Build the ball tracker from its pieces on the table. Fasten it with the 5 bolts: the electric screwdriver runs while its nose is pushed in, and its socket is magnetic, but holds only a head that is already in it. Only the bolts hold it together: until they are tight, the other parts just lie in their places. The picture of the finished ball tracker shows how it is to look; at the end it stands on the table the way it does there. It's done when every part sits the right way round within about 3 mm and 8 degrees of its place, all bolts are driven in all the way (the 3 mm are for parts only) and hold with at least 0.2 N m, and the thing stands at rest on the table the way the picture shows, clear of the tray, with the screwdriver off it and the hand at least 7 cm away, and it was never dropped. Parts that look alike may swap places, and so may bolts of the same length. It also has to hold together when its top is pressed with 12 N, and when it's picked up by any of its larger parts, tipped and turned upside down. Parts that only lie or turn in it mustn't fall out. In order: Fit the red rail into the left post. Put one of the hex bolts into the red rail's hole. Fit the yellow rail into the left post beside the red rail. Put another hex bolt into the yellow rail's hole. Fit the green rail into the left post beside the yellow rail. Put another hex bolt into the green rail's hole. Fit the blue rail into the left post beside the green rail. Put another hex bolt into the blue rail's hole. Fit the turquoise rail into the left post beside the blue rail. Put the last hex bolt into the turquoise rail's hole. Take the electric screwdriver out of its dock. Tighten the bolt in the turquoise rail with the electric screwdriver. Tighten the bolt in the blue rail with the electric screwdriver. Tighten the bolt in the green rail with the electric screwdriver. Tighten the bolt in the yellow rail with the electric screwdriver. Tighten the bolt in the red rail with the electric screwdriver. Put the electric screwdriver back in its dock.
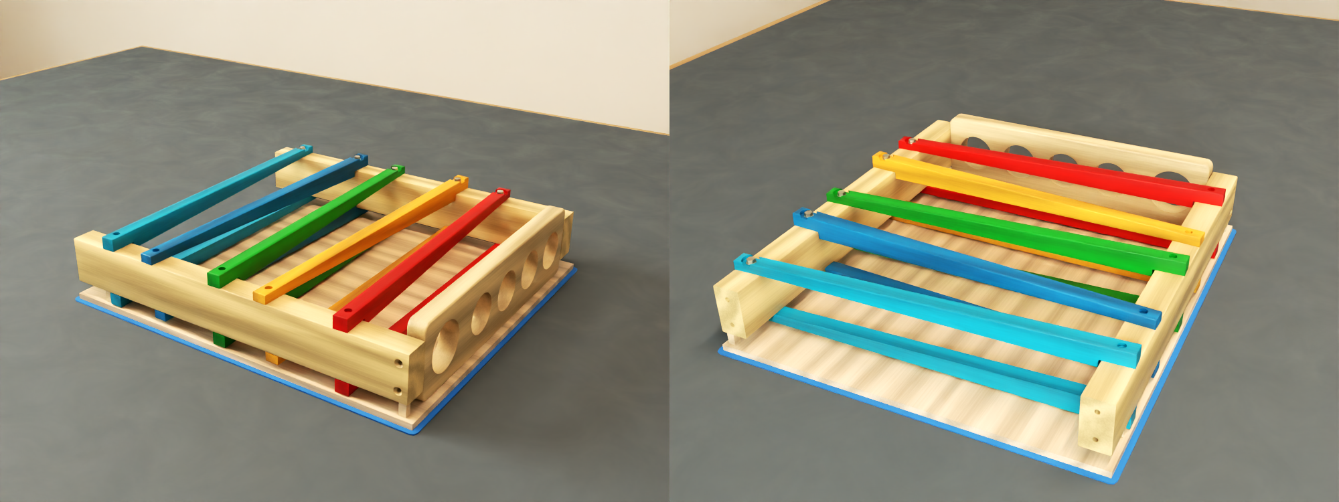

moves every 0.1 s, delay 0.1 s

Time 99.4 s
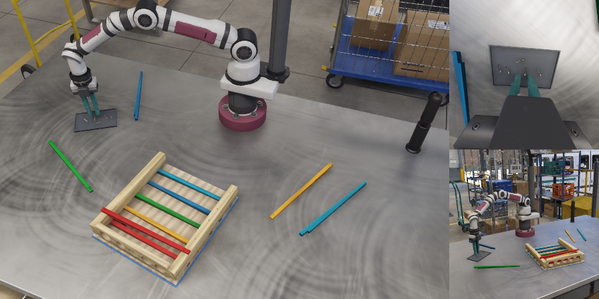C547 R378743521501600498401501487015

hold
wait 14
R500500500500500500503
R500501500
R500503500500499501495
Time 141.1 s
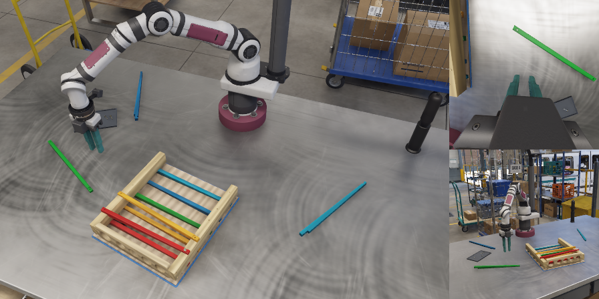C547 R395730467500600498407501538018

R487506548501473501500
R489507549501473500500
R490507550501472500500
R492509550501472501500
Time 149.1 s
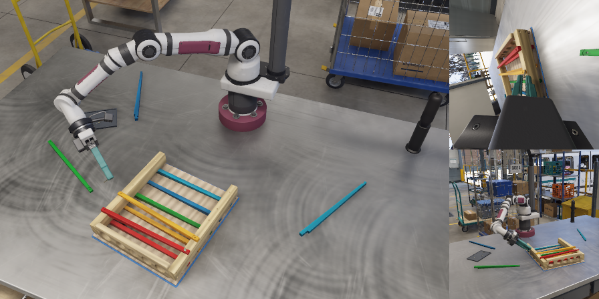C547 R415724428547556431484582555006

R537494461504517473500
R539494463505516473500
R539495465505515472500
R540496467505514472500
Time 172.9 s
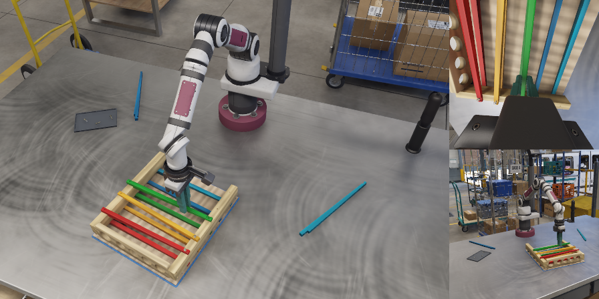C547 R467732407499600498550502586010

R501502500
R501502499499500501500
hold
R500501500
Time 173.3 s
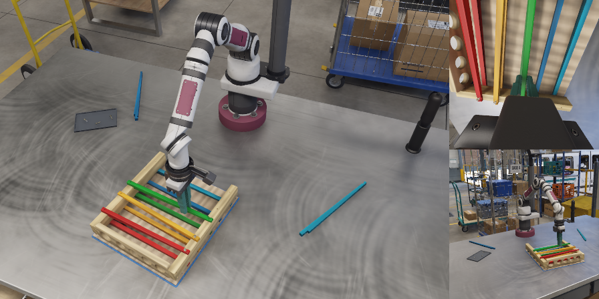C547 R467733407498600496550504586010

R500502500
hold
R500501500
hold
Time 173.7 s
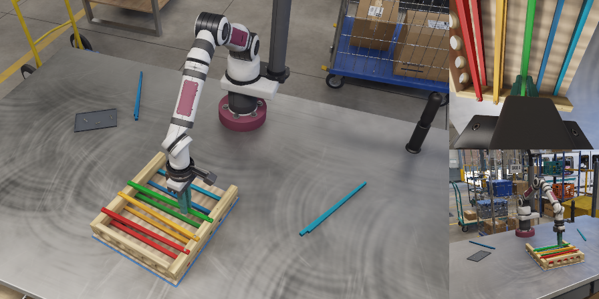C547 R467733407498600496550505586010

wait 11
R500500500
hold
R500499500
R500499500500500499500
R500500500
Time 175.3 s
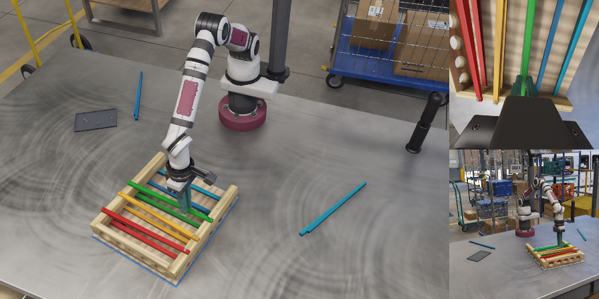C547 R467733407498600496550505586010

R500501500
R500501500
R500501500
hold
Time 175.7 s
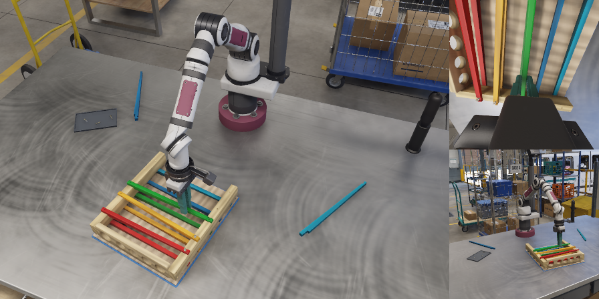C547 R467733407498600496550504586010

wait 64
R500501500500500500514
R500501500500500500509
hold
hold
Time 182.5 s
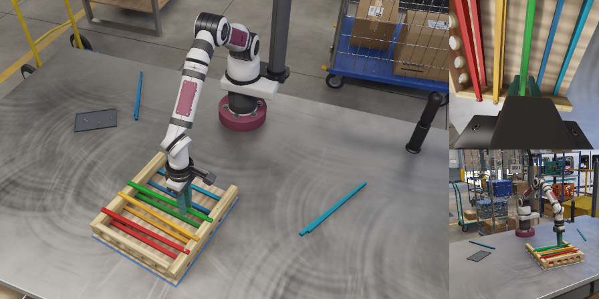C547 R467733407498600496550504586019

hold
R500497500
R500494500
R500491500
R498487501500499500500
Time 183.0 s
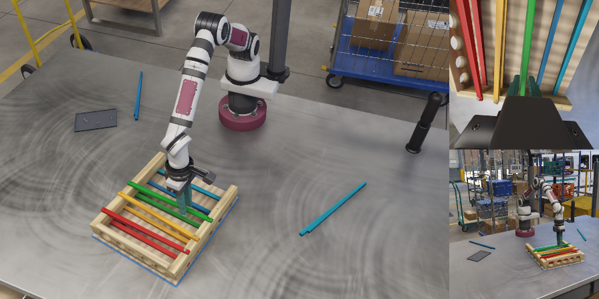C547 R467732407498600496550504586019

R492485503500496500500
R485485507500492500503
R475489512500486501500
R466493516501481502500
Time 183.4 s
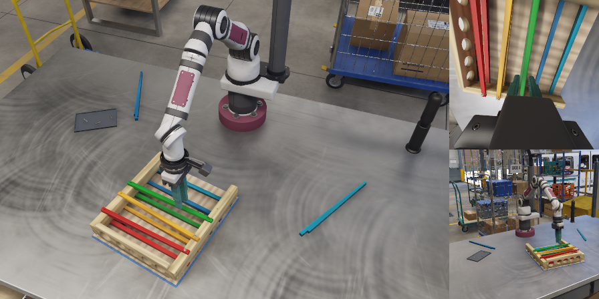C547 R464726409499600495545505589019

R459497521501477502500
R455499525501474502503
R455501528501474502503
R456502530501474502503
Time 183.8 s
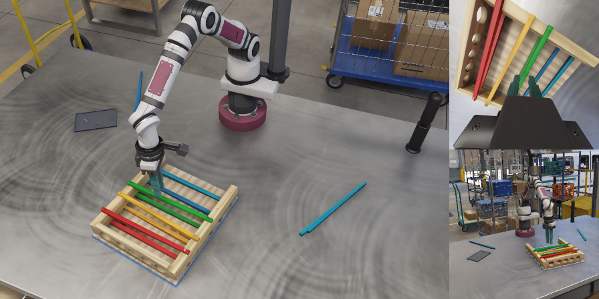C547 R447724418498600495512505599019

R457503532501473502495
R458505533501473502500
R460505535501473503500
R463505536501473503500
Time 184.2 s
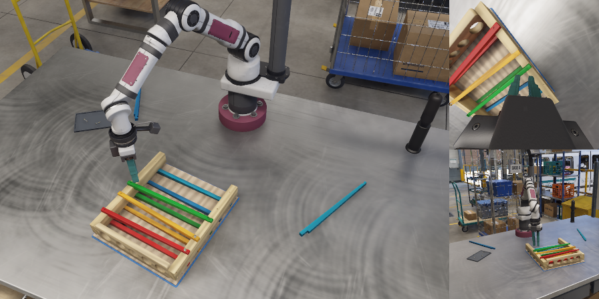C547 R429725433499600495472504596017

R465506539502473502500
R467507541502474502500
R469506543501474502503
R471505545501473501500
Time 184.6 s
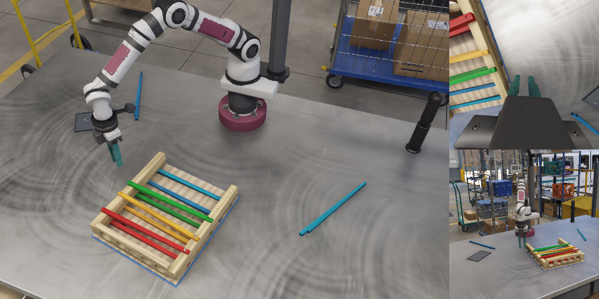C547 R413728450499600496436503577017

R474506547502473501500
R476507549502474502495
R478506549502474502500
R481505550502473501500
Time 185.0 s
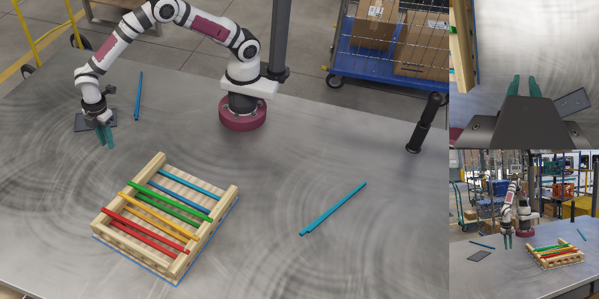C547 R402730471500600496411501545020

R484506550502473501500
R486507550501474501500
R489509550501474501500
R491510550502475501500
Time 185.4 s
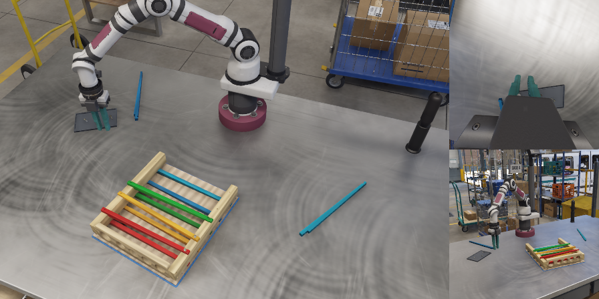C547 R395733493500600496400501506015

R493511547502476501500
R494511543502478500500
R496511536502482500500
R497512528501486500500
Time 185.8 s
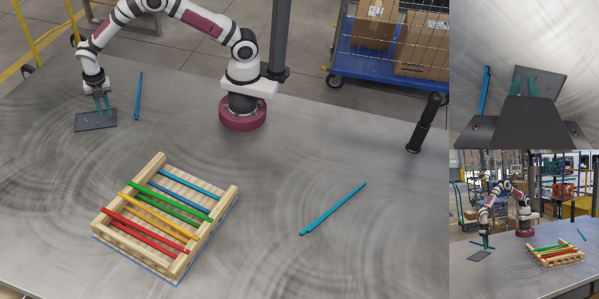C547 R392737513501600498405501470015

R498511518501491501500
R500510510501495501500
R500507504
R499504501
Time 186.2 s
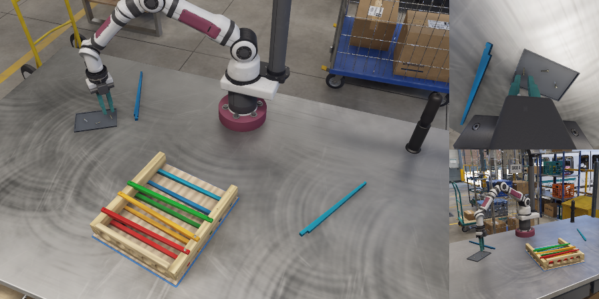C547 R392742522501600499410501456015

R499502500500500500500
hold
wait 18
R500500500500500500503
R500501500500499500500
